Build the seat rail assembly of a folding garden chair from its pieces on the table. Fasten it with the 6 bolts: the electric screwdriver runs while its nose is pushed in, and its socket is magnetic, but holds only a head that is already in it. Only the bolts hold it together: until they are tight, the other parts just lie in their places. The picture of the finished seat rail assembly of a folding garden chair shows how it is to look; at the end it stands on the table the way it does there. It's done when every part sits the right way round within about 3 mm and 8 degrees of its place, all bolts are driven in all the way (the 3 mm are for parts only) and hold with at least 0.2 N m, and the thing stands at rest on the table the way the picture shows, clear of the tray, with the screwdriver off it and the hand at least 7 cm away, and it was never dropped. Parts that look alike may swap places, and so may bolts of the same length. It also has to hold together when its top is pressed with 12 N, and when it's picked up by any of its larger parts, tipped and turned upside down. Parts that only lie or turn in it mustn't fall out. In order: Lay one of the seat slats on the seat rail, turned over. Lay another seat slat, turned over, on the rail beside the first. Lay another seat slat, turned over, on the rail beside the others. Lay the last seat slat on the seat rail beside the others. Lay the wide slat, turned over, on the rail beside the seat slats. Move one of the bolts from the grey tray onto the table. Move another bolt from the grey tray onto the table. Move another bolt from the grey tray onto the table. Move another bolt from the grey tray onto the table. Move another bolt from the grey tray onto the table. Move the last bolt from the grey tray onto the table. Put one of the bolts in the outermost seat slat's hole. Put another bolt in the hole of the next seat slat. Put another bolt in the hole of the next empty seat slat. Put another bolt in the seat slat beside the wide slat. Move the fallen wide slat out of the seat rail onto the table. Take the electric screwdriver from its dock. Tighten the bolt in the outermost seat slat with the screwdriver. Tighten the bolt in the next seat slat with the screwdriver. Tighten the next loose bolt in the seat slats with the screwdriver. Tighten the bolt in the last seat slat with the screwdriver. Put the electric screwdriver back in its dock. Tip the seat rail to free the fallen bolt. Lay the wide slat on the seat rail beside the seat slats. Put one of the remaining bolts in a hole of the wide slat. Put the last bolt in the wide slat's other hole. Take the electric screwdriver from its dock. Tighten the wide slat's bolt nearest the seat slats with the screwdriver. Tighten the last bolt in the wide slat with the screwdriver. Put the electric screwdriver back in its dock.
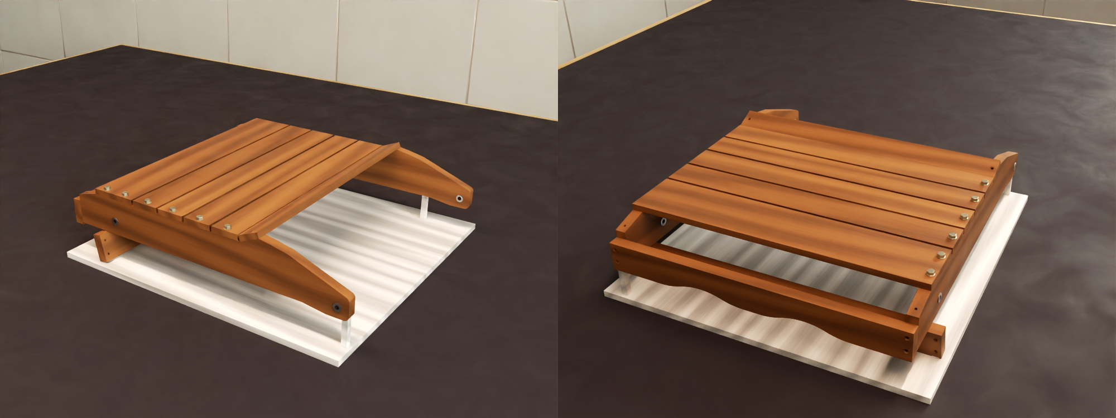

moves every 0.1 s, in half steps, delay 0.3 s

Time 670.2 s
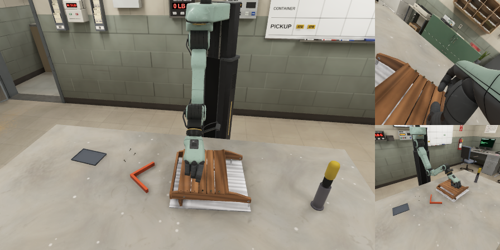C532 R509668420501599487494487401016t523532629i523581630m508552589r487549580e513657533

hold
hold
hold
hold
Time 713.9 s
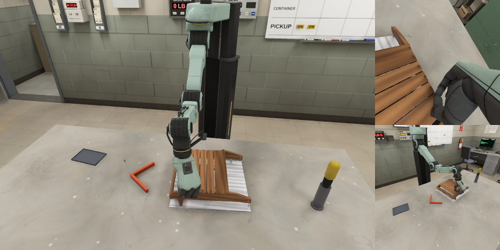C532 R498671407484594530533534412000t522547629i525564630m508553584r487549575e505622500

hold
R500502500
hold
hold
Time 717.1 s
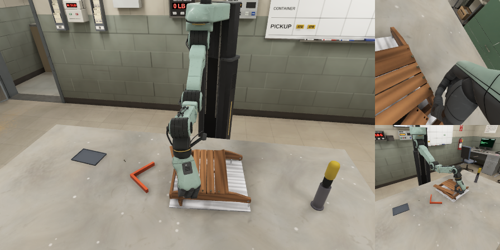C532 R498671406484594529533533411000t522548628i525563630m508553584r487549575e505622500

hold
hold
hold
hold
hold
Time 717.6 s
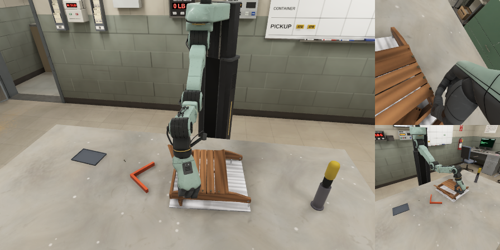C532 R498671406484594529533533411000t522548628i525563630m508553584r487549575e505623500

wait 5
Rt500499500i500502500m500499501r500500501
Rt500496501i499506501m500499503r500500503
Rt500493501i499509501m499500505r500500504
Rt500493501
Rt500496500r500500502
hold
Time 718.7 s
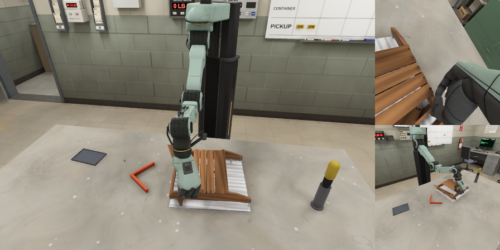C532 R498671406484594529533533411000t522547628i525565630m508552586r487549576e505623500

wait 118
R500498500
R500486500t500496500i499504500
R499474502500502500500t500492500i499508499
R497478513495512503500t500490501i499510500
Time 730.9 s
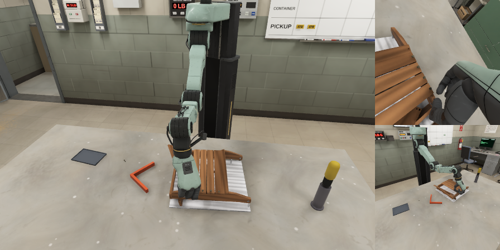C532 R498671406484594529533533411003t522541629i524572631m507553590r486549580e505623500

R496488527489522507500t500490500i499510500
R495496535487528507500t500490500i499510500
R494498539485534509500t500492500
R492500545484538510500i499504500
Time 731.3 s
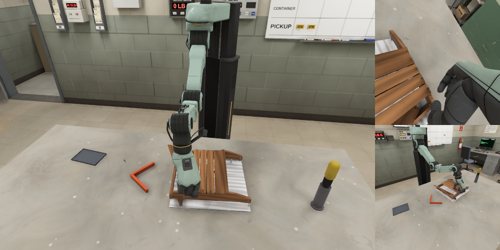C532 R497667407484595528529531409014t522533629i523580630m507553590r486549580e506624501

R491500549481542511500
R490500554480544512500
R491500557479546514500
R492500555479546514500
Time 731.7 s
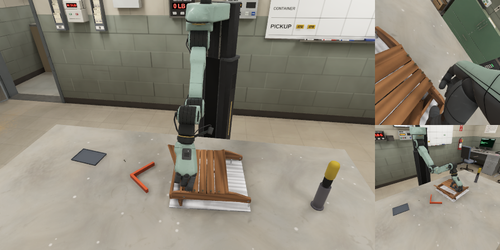C532 R496666416484597520503520402029t522523629i522590630m507553590r486549580e510640512

R490502554479546514500
R490502554479548514500
R493502553479548514500
R493502553479546514500
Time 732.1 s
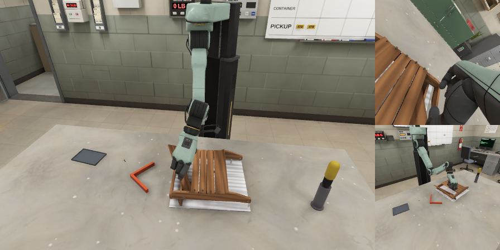C532 R494666426481598510472504404030t522522629i522590630m507553590r486549580e515653526

R493504553479546514500
R492502552480548512500
R493500548480544512500
R492502542483538512500
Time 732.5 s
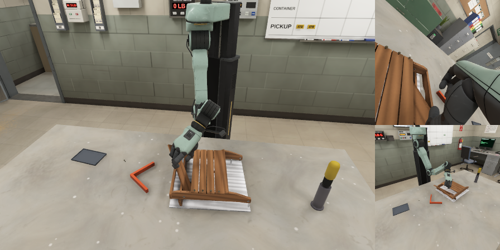C532 R492666438474597501441485421030t522522629i522590630m507553590r486549580e520660538

R495502532488528508500
R498502519493518505500
R498502509498510503500
hold
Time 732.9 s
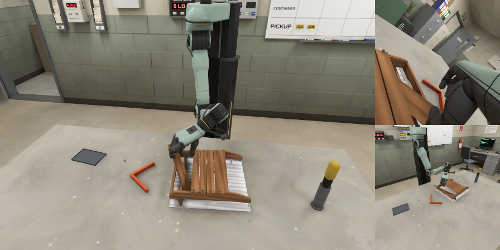C532 R490667448465593495421467449030t522522629i522590630m507553590r486549580e523664545

hold
R500498500
hold
hold
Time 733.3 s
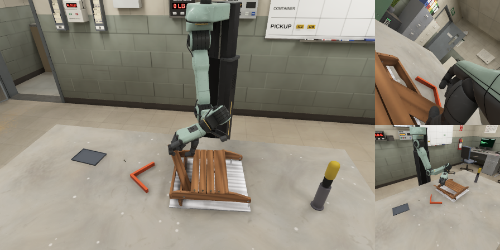C532 R490667452461592495416462460030t522522629i522590630m507553590r486549580e524664546

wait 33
R500494500
R500484500e500482500
R500470500e500466500
R500460500e500456500
R499452502e500450500
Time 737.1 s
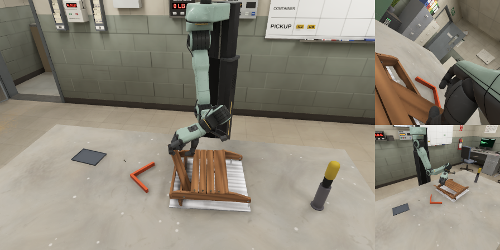C532 R490666452461592495416462460030t522522629i522590630m507553590r486549580e524664546

R500442500e500440500
R500436500e500432503
R500434500e499422504
R500434500e498414509
